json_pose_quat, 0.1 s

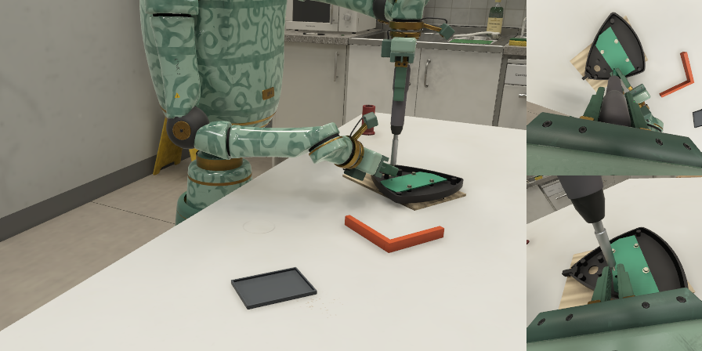R 468 -8 49, 45 78 -44, 86 -50 0, 12. L 474 3 222, 0 -1 -100, 22 -98 1, 34. Base. Camera 777 -1150 455, -46 82 -34, 87 49 0
{"right": {"position": [0.468, -0.008, 0.049], "rotation": [0.265, -0.735, -0.422, -0.460], "gripper": 0.012}, "left": {"position": [0.474, 0.003, 0.222], "rotation": [0.005, 0.994, 0.109, -0.003], "gripper": 0.034}, "base": [0.000, 0.000, 0.000]}

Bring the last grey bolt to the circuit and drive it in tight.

{"right": {"position": [0.468, -0.009, 0.048], "rotation": [0.265, -0.734, -0.422, -0.461], "gripper": 0.017}, "left": {"rotation": [0.004, 0.994, 0.109, 0.000], "gripper": 0.024}}
